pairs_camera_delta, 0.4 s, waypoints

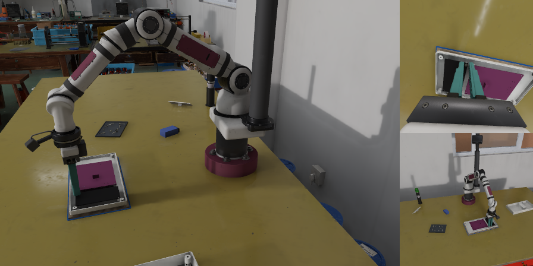R -333 150 906, 0 92 40, -43 -36 83, 12. Camera 1303, 0 -91 -41

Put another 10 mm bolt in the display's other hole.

position x=+1 y=-34 z=-15 rotation rx=+0.0 ry=+0.0 rz=+0.1
